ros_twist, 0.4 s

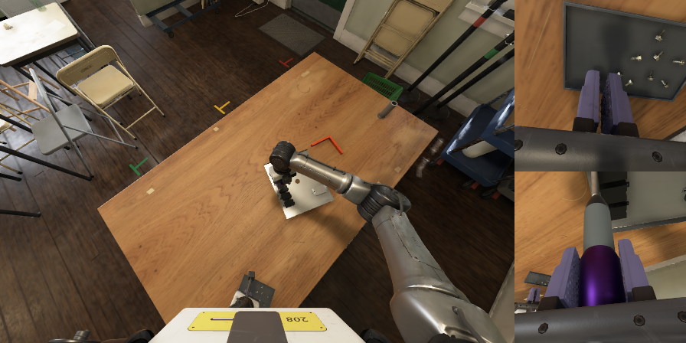R 438 -105 193, -23 -12 -96, 38 -92 3, 36. L -7 45 50, 5 -2 -100, -41 -91 0, 7. Base. Head 0 69. Camera 216 1 883, 36 0 -93, 0 -100 0

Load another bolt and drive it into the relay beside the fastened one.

right_twist: {linear: {x: 0.000, y: 0.000, z: 0.000}, angular: {x: 0.00, y: 0.00, z: 0.00}}
right_gripper: {position: 0.001}
left_twist: {linear: {x: 0.000, y: 0.000, z: 0.000}, angular: {x: 0.00, y: 0.00, z: 0.00}}
left_gripper: {position: 0.009}
cmd_vel: {linear: {x: 0.000, y: 0.000}, angular: {z: 0.000}}
head: {pan: 0.00, tilt: 0.00}
